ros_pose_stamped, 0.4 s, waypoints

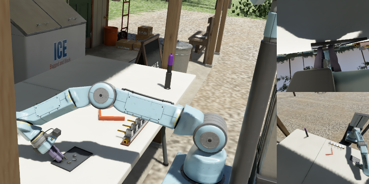R 594 148 21, -69 -19 -69, 26 -96 0, 14. Base. Camera -12 1024 720, 31 -88 -36, -93 -36 9
pose: {position: {x: 0.5944, y: 0.1476, z: 0.0205}, orientation: {x: 0.912, y: 0.123, z: -0.388, w: 0.052}}
gripper: {position: 0.0139}
base: {forward: 0.0000, left: 0.0000, turn_left: 0.000}

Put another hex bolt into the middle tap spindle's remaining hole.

pose: {position: {x: 0.5943, y: 0.1461, z: 0.0173}, orientation: {x: 0.912, y: 0.123, z: -0.388, w: 0.052}}
base: {forward: 0.0000, left: -0.0002, turn_left: 0.000}
